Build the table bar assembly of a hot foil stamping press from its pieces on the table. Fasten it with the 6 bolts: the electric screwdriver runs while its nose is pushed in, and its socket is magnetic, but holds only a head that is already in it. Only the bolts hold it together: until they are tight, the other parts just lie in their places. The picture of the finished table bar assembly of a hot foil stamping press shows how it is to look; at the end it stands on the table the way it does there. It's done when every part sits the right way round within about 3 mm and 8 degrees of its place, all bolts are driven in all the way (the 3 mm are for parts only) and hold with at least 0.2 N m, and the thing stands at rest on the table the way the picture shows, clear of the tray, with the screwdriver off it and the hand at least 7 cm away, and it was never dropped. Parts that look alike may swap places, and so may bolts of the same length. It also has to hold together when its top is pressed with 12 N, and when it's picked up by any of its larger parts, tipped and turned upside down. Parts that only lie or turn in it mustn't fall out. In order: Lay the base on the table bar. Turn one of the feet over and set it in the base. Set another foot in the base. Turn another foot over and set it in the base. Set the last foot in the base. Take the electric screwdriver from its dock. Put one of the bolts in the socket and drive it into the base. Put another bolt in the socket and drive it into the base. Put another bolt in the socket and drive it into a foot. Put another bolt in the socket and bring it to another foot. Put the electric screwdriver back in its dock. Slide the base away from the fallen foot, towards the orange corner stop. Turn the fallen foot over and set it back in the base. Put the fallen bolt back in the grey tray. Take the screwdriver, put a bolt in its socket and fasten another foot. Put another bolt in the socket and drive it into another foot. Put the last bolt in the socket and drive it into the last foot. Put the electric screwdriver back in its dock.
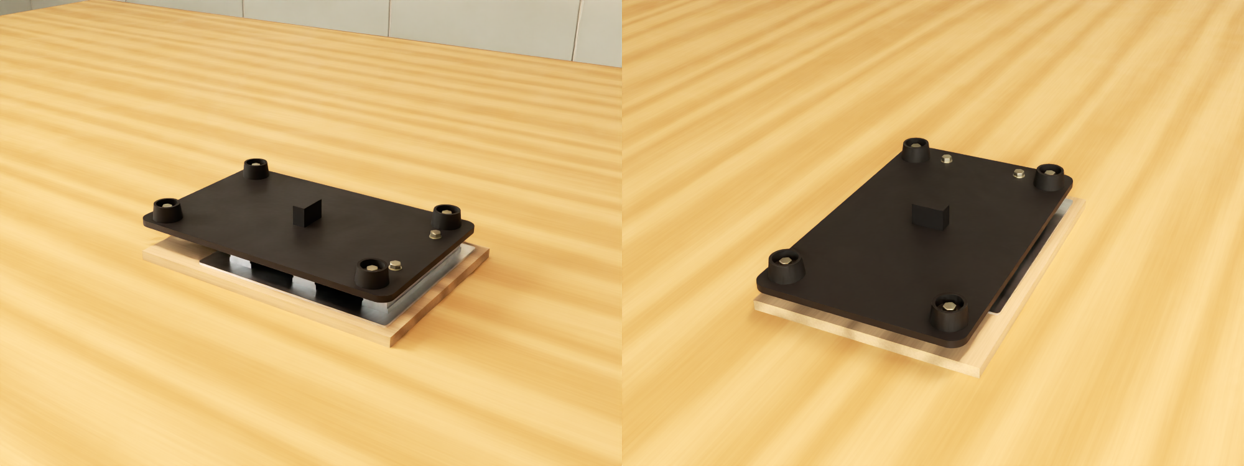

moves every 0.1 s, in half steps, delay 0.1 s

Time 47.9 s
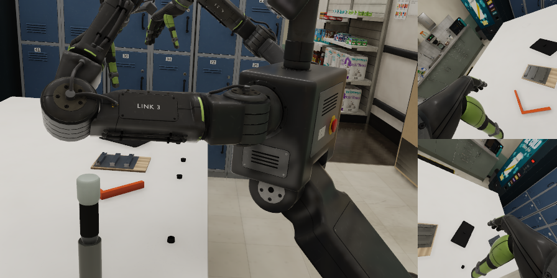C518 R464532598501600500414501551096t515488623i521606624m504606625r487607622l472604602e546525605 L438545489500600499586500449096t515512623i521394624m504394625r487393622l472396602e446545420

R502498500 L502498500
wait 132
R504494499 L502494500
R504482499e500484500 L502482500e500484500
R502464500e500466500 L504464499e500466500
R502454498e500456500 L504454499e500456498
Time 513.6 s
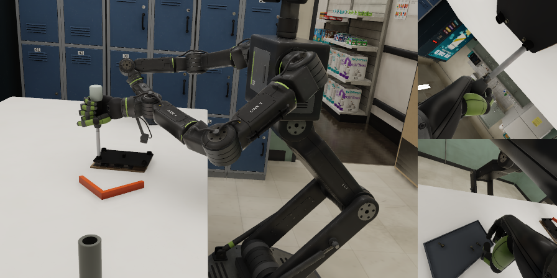C518 R447615677511599513579500439000t517536606i519558608m506544574r490540566l478539559e492560693 L411584536427506432567487427000t535435602i520462568m506463568r491468564l478470562e517585501

hold
L502498500
hold
hold
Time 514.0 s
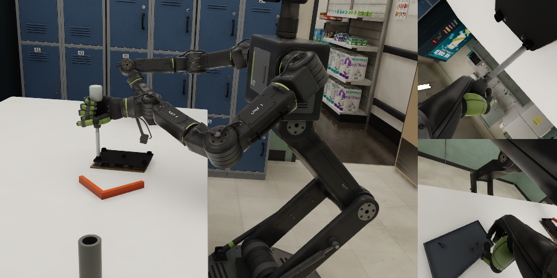C518 R447615677511599513579500439000t517536606i519558608m506544574r490540566l478539559e492560693 L411584536427505432567487427000t535435602i520462568m506463568r491468564l478470562e517586501

Li501493488
hold
hold
hold
hold
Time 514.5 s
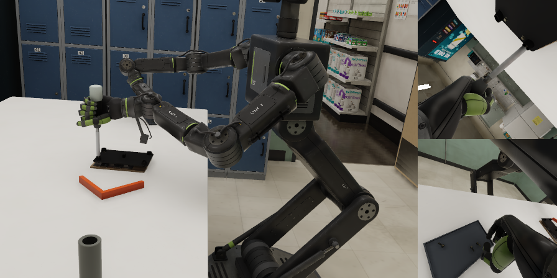C518 R447615677511599513579500439000t517536606i519558608m506544574r490540566l478539559e492560693 L411584536427505432567487427000t535435602i520462568m506463568r491468564l478470562e517586501

Lm499494489
hold
Ll499489487
Lm500494489
L503498495
L503498493r498489489
L503498493
L503498493
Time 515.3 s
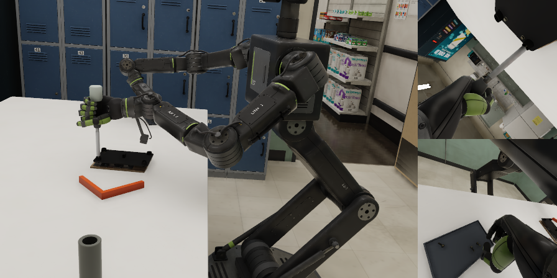C518 R447615677511599513579500439000t517536606i519558608m506544574r490540566l478539559e492560693 L411584536427505432567487427000t535435602i520462568m505463568r491468564l478470562e517586501

hold
hold
hold
Lm501494489
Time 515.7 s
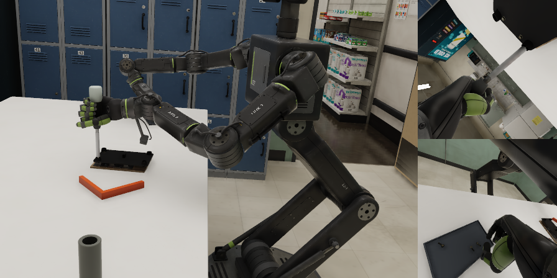C518 R447615677511599513579500439000t517536606i519558608m506544574r490540566l478539559e492560693 L411584535427505432567487427000t535435602i520462568m505463568r490468564l478470562e518586500

Lr499489488
L502496498t498497498
L502498498
hold
L502500498
L502500498m500494489
L504502497t499497498
hold
L506500499
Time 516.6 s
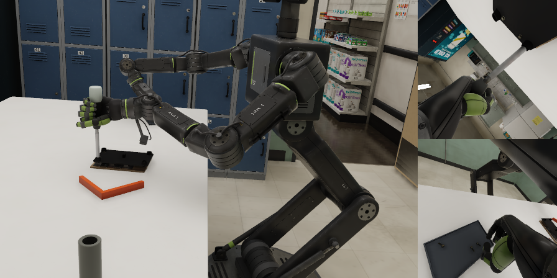C518 R447615677511599513579500439000t517536606i519558608m506544574r490540566l478539559e492560693 L411584535427505432567487427000t534435602i520462568m506463568r491468564l478470562e518586500

hold
L502498502
L500498502r499489488
L498496502
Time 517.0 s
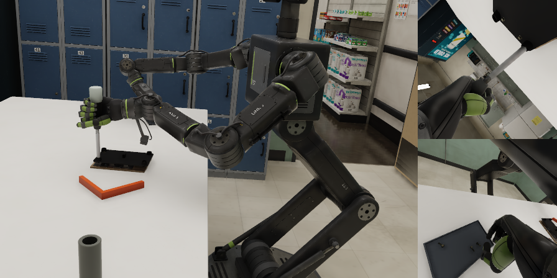C518 R447615677511599513579500439000t517536606i519558608m506544574r490540566l478539559e492560693 L411585535427506432567486427000t535435602i520462568m506463568r491468564l478470562e518586500

L498496500
L499496496
Ll500489487
L505498493
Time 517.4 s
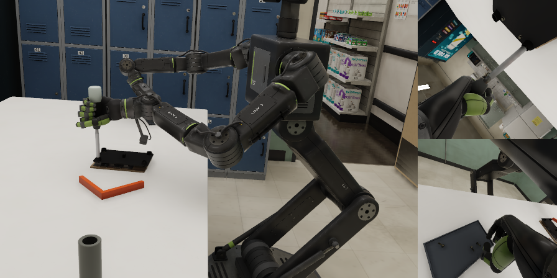C518 R447615677511599513579500439000t517536606i519558608m506544574r490540566l478539559e492560693 L410585535427506432567486427000t535435602i520462568m506463568r491468564l478470562e518585501

L505496495
L504498499
hold
hold
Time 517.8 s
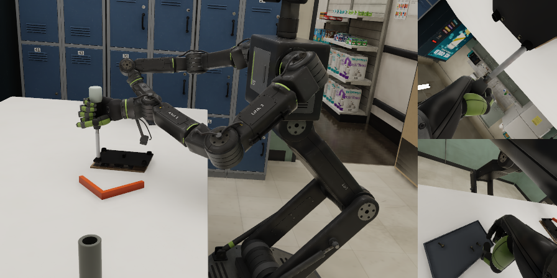C518 R447615677511599513579500439000t517536606i519558608m506544574r490540566l478539559e492560693 L411585535427506432567487427000t535435602i520462568m506463568r491468564l479470562e518586500

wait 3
Ll499489487
Lr500489489
Le518548542
hold
hold
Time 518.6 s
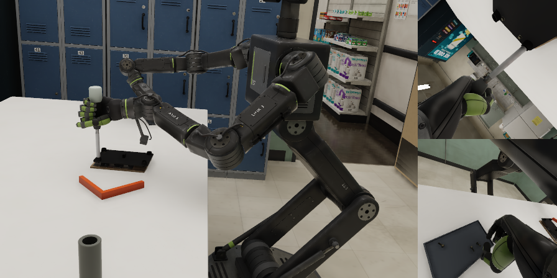C518 R447615677511599513579500439000t517536606i519558608m506544574r490540566l478539559e492560693 L411585535427506432567486427000t535435602i520462568m506463568r491468564l478470562e520590504

Lr499489489
hold
hold
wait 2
L502498500
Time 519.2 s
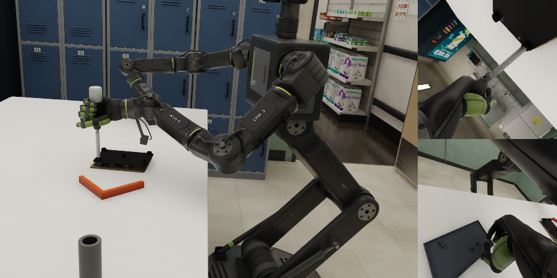C518 R447615677511599513579500439000t517536606i519558608m506544574r490540566l478539559e492560693 L411585535427506432567486427000t535435602i520462568m506463568r491468564l478470562e520592505

Lt500498499r498489488
L504502499500500502500
L506504499498500502500
L506506497m499494489
L504506497498500502500
L504506497
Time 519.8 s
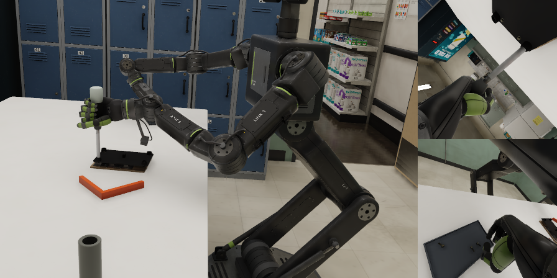C518 R447615677511599513579500439000t517536606i519558608m506544574r490540566l478539559e492560693 L411585535427505432567487427000t535435602i520462568m505463568r491468564l478470562e521592505

L502506498m500494489
L502506498t499497498
L502506498
hold
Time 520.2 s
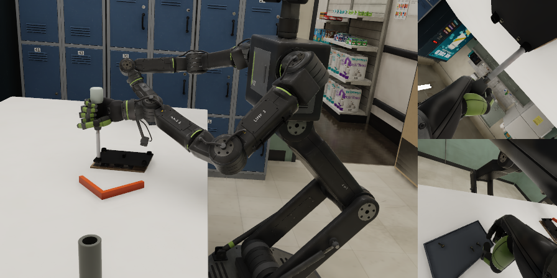C518 R447615677511599513579500439000t517536606i519558608m506544574r490540566l478539559e492560693 L411585535427505432567487427000t535435602i520462568m505463568r491468564l478470562e521592505

hold
L504506497m501494489r499489489
hold
hold
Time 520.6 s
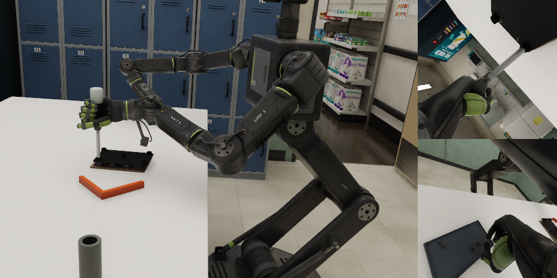C518 R447615677511599513579500439000t517536606i519558608m506544574r490540566l478539559e492560692 L411585535427505432567487427000t535435602i520462568m505463568r491468564l478470562e521592505

Li500492488l499490486
L502506498
L502508498
L500506498
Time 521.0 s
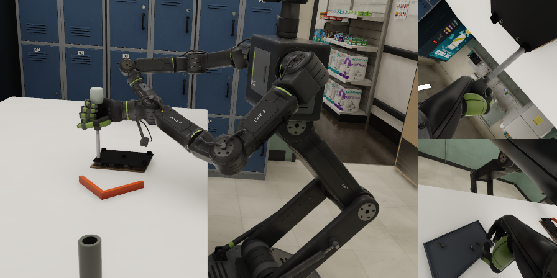C518 R447615677511599513579500439000t517536606i519558608m506544574r490540566l478539559e492560693 L411586535427505432567487427000t535435602i519462568m506463568r491468564l478470562e521593505

L498506498t499497498i501493488l499489487
L500506498
Lr500489489
Li502492488
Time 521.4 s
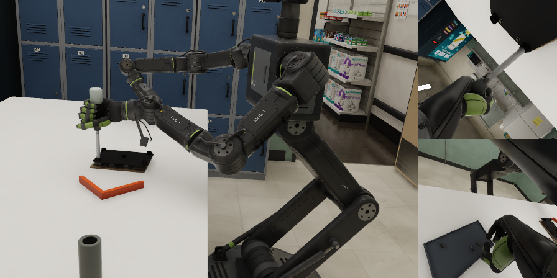C518 R447615677511599513579500439000t517536606i519558608m506544574r490540566l478539559e492560692 L411586535427505432567486427000t535435602i520462568m506463568r491468564l478470562e521592506

hold
hold
L502506498
hold
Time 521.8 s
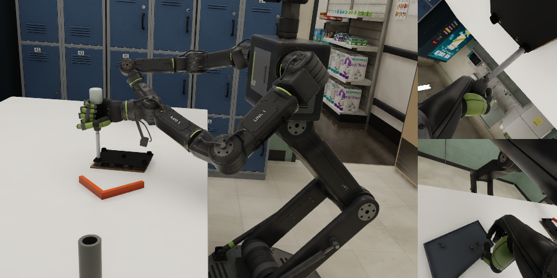C518 R447615677511599513579500439000t517536606i519558608m506544574r490540566l478539559e492560692 L411586535427505432567486427000t535435602i520462568m506463568r491468564l478470562e521592506

hold
Lr499489488
Lm500494490l500489487
L502506498
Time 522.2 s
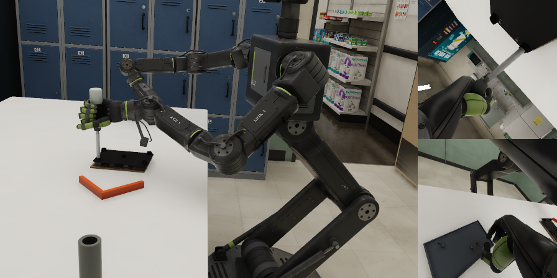C518 R447615677511599513579500439000t517536606i519558608m506544574r490540566l478539559e492560692 L411586535427505432567486427000t535435602i520462568m506463568r491468564l478470562e521592506

hold
hold
hold
L502506498r498489489
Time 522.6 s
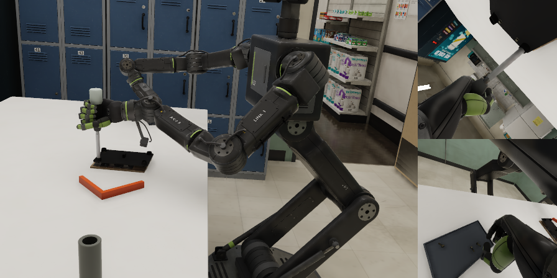C518 R447615677511599513579500439000t517536606i519558608m506544574r490540566l478539559e492560692 L411586535427505432567486427000t535435602i520462568m505463568r491468564l478470562e521592506

Lt498497499
hold
hold
L502506498
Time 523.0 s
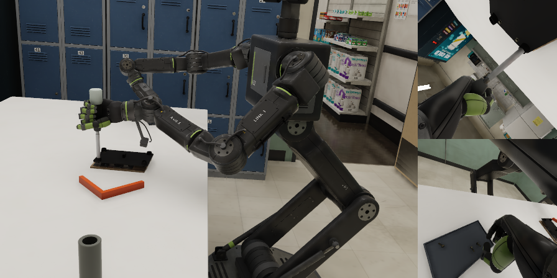C518 R447615677511599513579500439000t517536606i519558608m506544574r490540566l478539559e492560692 L411586535427505432567486427000t535435602i520462568m505463568r490468564l478470562e521592506

hold
hold
Lr499489489
Lt499497497
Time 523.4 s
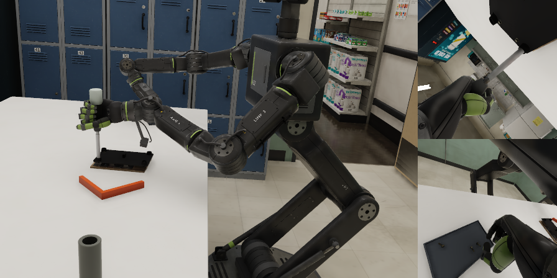C518 R447615677511599513579500439000t517536606i519558608m506544574r490540566l478539559e492560692 L411586535427505432567486427000t534435603i520462568m505463568r490468564l478470562e521592506

L502506498l499489487
hold
hold
hold
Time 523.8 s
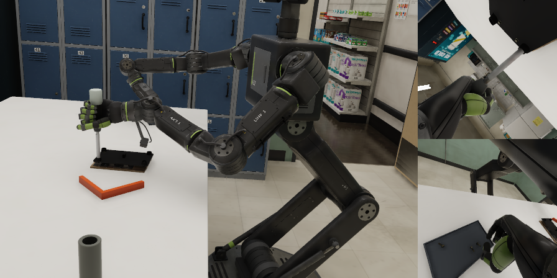C518 R447615677511599513579500439000t517536606i519558608m506544574r490540566l478539559e492560692 L411586535427505432567486427000t535435601i520462568m505463568r491468564l478470562e521593506

L502506498
hold
Li501492489r500489489
hold
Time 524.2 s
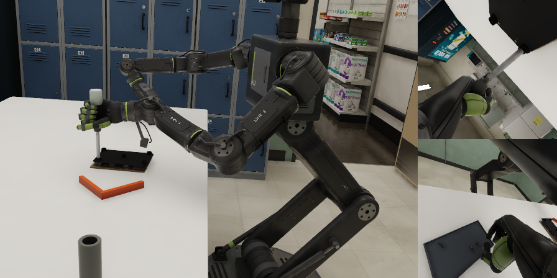C518 R447615677510599513579500439000t517536606i519558608m506544574r490540566l478539559e492560692 L411587535427505432567486427000t535435601i520462568m505463568r491468564l478470562e521593506

hold
L502506498t499497499
hold
hold
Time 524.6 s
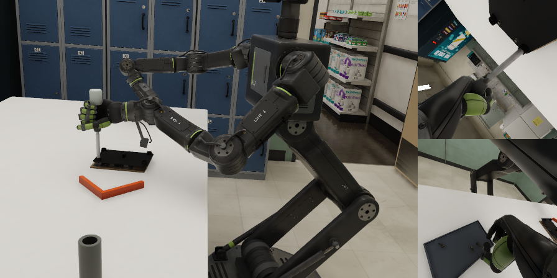C518 R447615677511599513579500439000t517536606i519558608m506544574r490540566l478539559e492560692 L411587535427505432567486427000t535435601i520462568m505463568r491468564l478470562e521593506

hold
hold
Lt499497498r499489489
Le531558572
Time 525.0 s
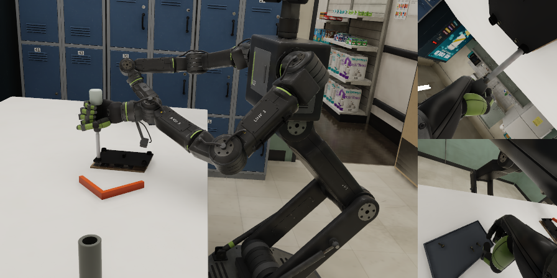C518 R447615677511599513579500439000t517536606i519558608m506544574r490540566l478539559e492560692 L411587535426505432567486427000t535435602i520462568m505463568r491468564l478470562e521593506

L502504498499498504500
L503506495498494502500i501493488
L504502497498492502500
L505502495500492502500
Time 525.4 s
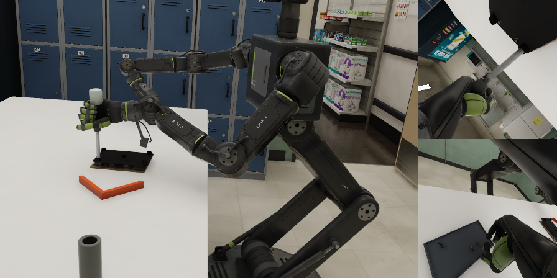C518 R447615677510599513579500439000t517536606i519558608m506544574r490540566l478539559e492560692 L411586535427505432567486427000t535435602i520461568m505463568r491468564l478470562e524599515

L505500495500492502500
L505500495500492502500e497500505
L506500497500494502500r498489488
L504496497e495492491
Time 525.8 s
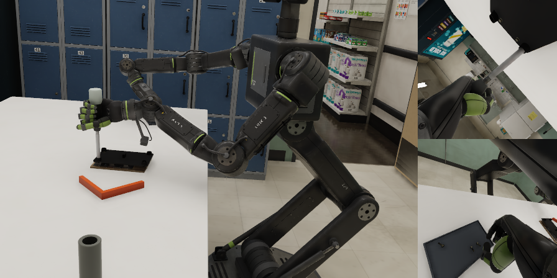C518 R447615677511599513579500439000t517536606i519558608m506544574r490540566l478539559e492560693 L412586534431506428571486431000t535435602i520461568m505463568r491468564l478470562e523599516

L502492498l499489486
L502490498
L502484498
L504480497
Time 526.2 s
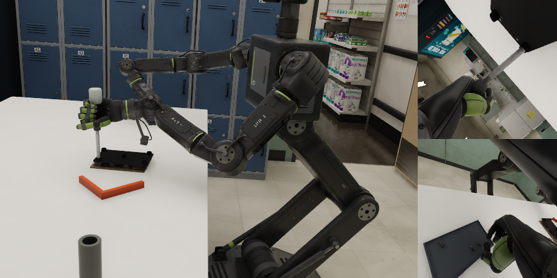C518 R447615677511599513579500439000t517536606i519558608m506544574r490540566l478539559e492560693 L412586534432506427572486432000t535435602i520461568m505463568r490468564l478470562e523598515

L504478499r499489489
L504490499
hold
hold
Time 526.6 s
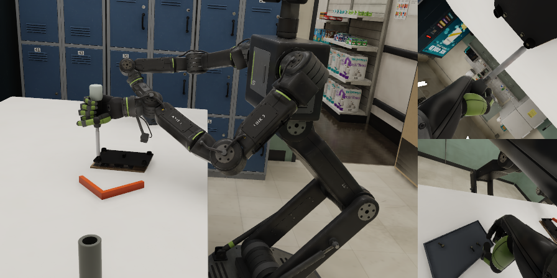C518 R447615677511599513579500439000t517536606i519558608m506544574r490540566l478539559e492560693 L412583534432505427572487432000t535435602i520462568m505463568r491468564l478470562e522598514

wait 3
L502496500502500498500t499497497
Ll500489486
hold
L504498497
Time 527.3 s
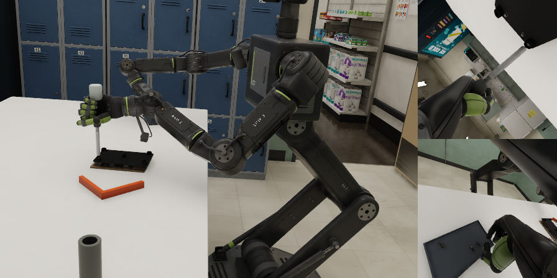C518 R447615677511599513579500439000t517536606i519558608m506544574r490540566l478539559e492560693 L412583534432505427572486432000t535434601i520462568m505463568r491468564l478470562e522597514

hold
Lt500498499
Ll499489487
Lr500489489
Lt499498499
hold
Lr499489489
Li502493488
hold
Lt499498500
Li501493488m499494490
hold
hold
Lt499497498
Lr498489489
Lm500494490
hold
Lt499497497
hold
Li501493488m501494490
Lr499489489
hold
hold
Lt499498499
hold
hold
hold
hold
hold
Lm500494490
Lt499498499
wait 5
Lt499498500
hold
Li500493488
hold
Lt498497498
Li501493488
Lt499497497
hold
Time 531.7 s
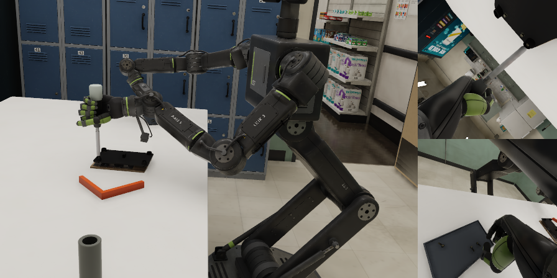C518 R447615677511599513579500439000t517536606i519558608m506544574r490540566l478539559e492560693 L412583534432505427572486432000t534435602i520461568m505463568r491468564l478470562e522597514

hold
Lm499494490r500489489
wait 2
Lr499489489
R504500499 L502494500m500494490
R506510499e500496500 L502480502
R508522501 L505464505i502493488
R508526501 L513454518502502500500
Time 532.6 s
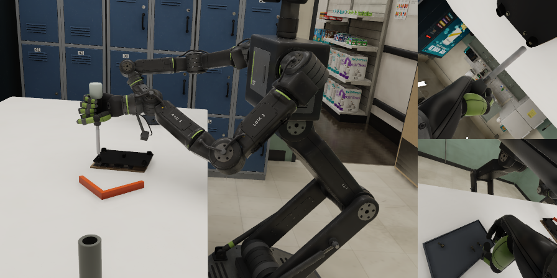C518 R448617677511599513579500439000t517536606i519558608m506544574r490540566l478539559e492559693 L412581535432505427572486432000t534435602i520461568m505463568r491468564l478470562e522597514

R508528501e500506498 L519450536502504500500m501494490
R506522501 L526446553502506500500e480486513
R504516501 L529446562502506500500i501493488e472472504
R504514499 L532444568502506500500
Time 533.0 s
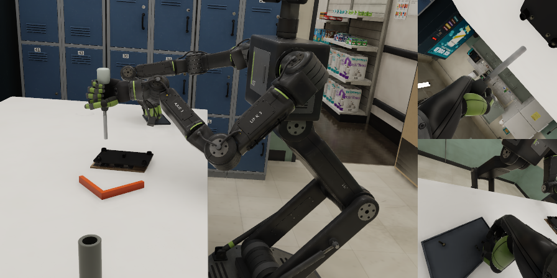C518 R449623678511599513579500439000t517536606i519558608m506544574r490540566l478539559e492561693 L417569546429505430569487429000t535435602i520462568m506463568r491468564l478470562e517593516

R504512497 L532448570502508500500r498489489
R502506498 L533452572502508500500
L535454572500506500500t499497499
L535458574500506500500e475480540
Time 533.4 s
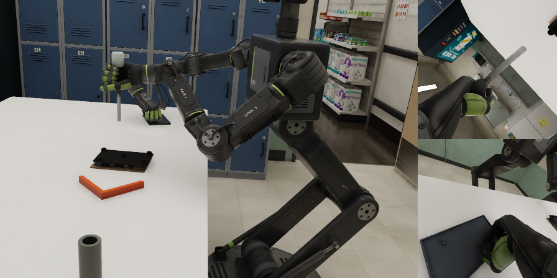C518 R449625678511599513579500439000t518536606i519558608m506544574r490540566l478539559e492561692 L423560560425505434565487425000t535435602i520462568m506463568r491468564l478470562e513591522

L535462574502508500500e467462523
Rt500499501 L535464576502508500500m500494490r499489489e460446514
L535466578502506500500e456434514
L535468576502506498500e456426518
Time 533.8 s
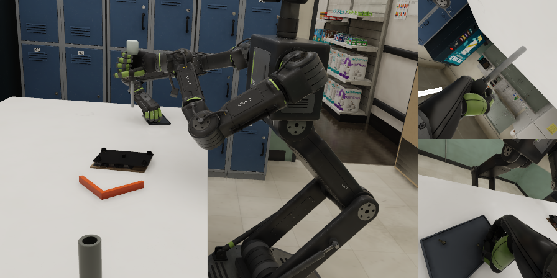C518 R449625677511599513579500439000t518536606i519558608m506544574r490540566l478539559e492561692 L430552577422504438561488422000t535435602i520462568m506463568r491468564l478470562e507583527

R504498499500502500500 L534468570502506498500e460424518
L533470560502506500500e468430519
L529476548502506498500e477440520
Rt500498501 L523484537502504498500e482450517
